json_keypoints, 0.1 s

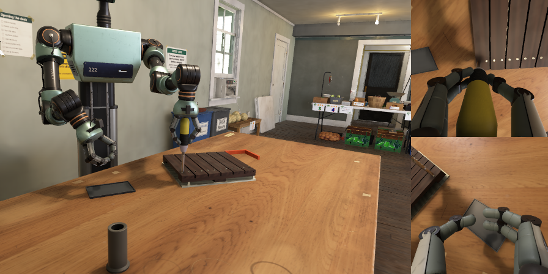R 609 -143 867, 41 46 -79, 53 -82 -21, 11, tips 0 -15 130, 12 14 130, -12 13 130. L 653 114 929, -3 0 -100, 32 95 -1, 23, tips 0 20 145, 12 -18 146, -12 -21 146. Base. Camera 1544 -415 1168, -80 56 -21, 56 83 5
{"right": {"points": [559.8, -198.6, 961.8, 600.5, -130.5, 870.4, 616.8, -156.0, 863.9], "thumb": [0.0, -14.7, 129.7], "index": [11.5, 13.6, 130.1], "middle": [-11.5, 13.1, 130.3]}, "left": {"points": [656.7, 113.6, 1048.8, 660.4, 134.0, 928.6, 646.5, 93.1, 929.0], "thumb": [0.0, 20.4, 144.5], "index": [11.5, -18.4, 145.9], "middle": [-11.5, -21.3, 145.9]}, "base": [0.0, 0.0, 0.000]}

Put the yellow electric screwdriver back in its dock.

{"right": {"points": [558.6, -198.7, 962.0, 599.5, -130.7, 870.7, 615.8, -156.1, 864.2], "thumb": [0.0, -14.6, 129.7], "index": [11.5, 13.8, 130.2], "middle": [-11.5, 13.2, 130.2]}, "left": {"points": [660.0, 111.1, 1067.7, 661.5, 124.5, 947.6, 652.5, 97.7, 947.8], "thumb": [0.0, -0.4, 135.5], "index": [11.5, -2.7, 140.6], "middle": [-11.5, -6.6, 140.6]}, "base": [-0.1, 0.0, 0.000]}
